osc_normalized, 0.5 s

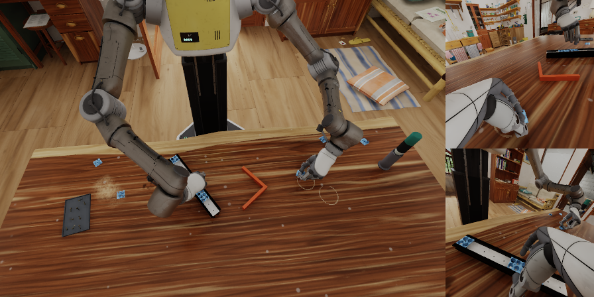R 589 -94 72, -28 -15 -95, -53 85 2, 24, tips 15 22 122, 17 78 124, 7 47 80, -11 43 71. L 557 350 22, -22 -37 -90, -88 47 3, 0, tips 18 -43 122, 20 -61 123, 7 -49 68, -11 -47 60. Base. Camera 975 4 869, -56 4 -83, 10 99 -2

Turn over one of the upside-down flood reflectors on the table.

[0.000, 0.000, 0.000, 0.000, 0.000, 0.000, 0.54, 0.000, 0.000, 0.000, 0.000, 0.000, 0.000, 0.000, 0.000, 0.000, 0.000, 0.000, 0.000, -0.008, 0.000, 0.008, 0.257, -0.133, -0.009, 1.00, 0.000, 0.000, 0.000, 0.000, 0.000, 0.000, 0.000, 0.000, 0.000, 0.000, 0.000, 0.000, 0.000, 0.000, 0.000]
